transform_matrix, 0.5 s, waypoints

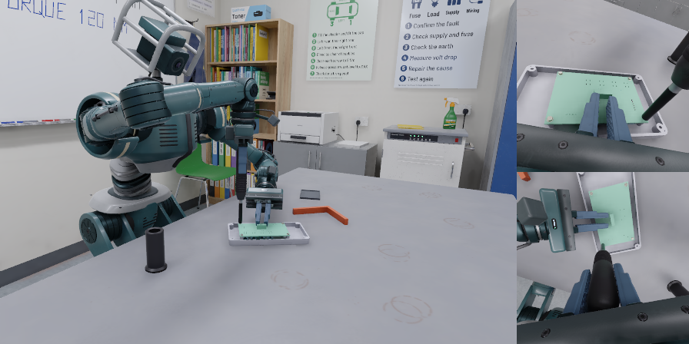R 379 -48 188, -1 0 -100, 58 -81 0, 31. L 434 -23 35, 36 -83 -43, -92 -39 -1, 12. Base. Camera 856 -839 379, -46 86 -22, 88 48 2
right matrix: 0.814 0.580 -0.010 0.379 0.580 -0.814 -0.002 -0.048 -0.009 -0.004 -1.000 0.188; gripper: 0.031
left matrix: 0.163 -0.919 0.359 0.434 -0.394 -0.395 -0.830 -0.023 0.904 -0.006 -0.427 0.035; gripper: 0.012
base: 0.000 0.000 0.000

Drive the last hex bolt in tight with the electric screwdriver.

right matrix: 0.815 0.579 -0.012 0.379 0.579 -0.815 0.000 -0.048 -0.010 -0.007 -1.000 0.182; gripper: 0.000
left matrix: 0.171 -0.919 0.356 0.433 -0.402 -0.395 -0.826 -0.023 0.900 -0.002 -0.437 0.031
